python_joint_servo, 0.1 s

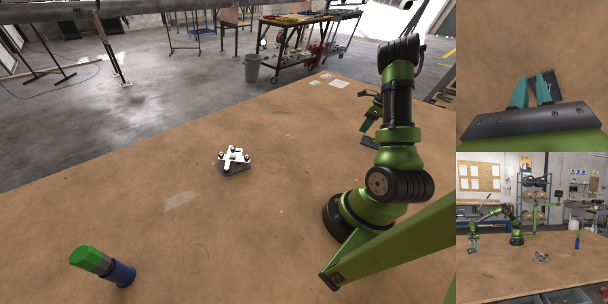R joints 37 45 -44 90 15 71 65, 188 -436 71, 0 0 -100, 7 -100 0, 20. Camera 46 452 550, 57 -42 -70, -59 -80 0
arm.servo_j([0.644, 0.778, -0.776, 1.563, 0.260, 1.241, 1.143])
arm.gripper.move(0.020)

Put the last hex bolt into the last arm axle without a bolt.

arm.servo_j([0.762, 0.829, -0.775, 1.483, 0.267, 1.284, 1.107])
